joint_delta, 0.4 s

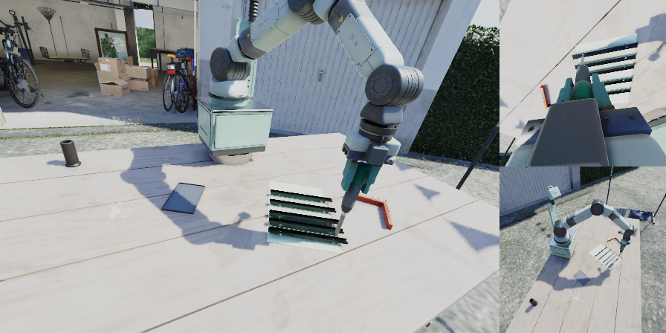R joints -19 52 -16 76 16 54 31, 579 71 191, 0 0 -100, -53 -85 0, 34. Camera 861 -373 451, -77 43 -47, 43 90 11

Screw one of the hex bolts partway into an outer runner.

R502508502501501491498466
